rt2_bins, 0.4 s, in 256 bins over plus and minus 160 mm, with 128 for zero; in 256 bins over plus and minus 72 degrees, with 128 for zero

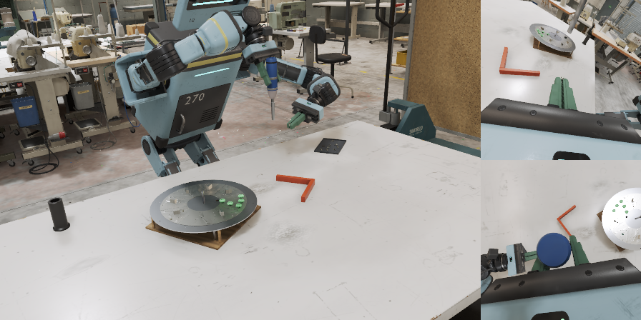R 536 -41 337, 50 0 -87, 0 -100 0, 34. L 516 71 150, 0 -94 -33, -98 -7 19, 2. Base. Camera 1489 -1026 645, -69 60 -39, 67 74 -6

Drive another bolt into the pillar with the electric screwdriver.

0 124 172 123 128 128 128 255 129 121 134 122 112 123 255 128 128 128
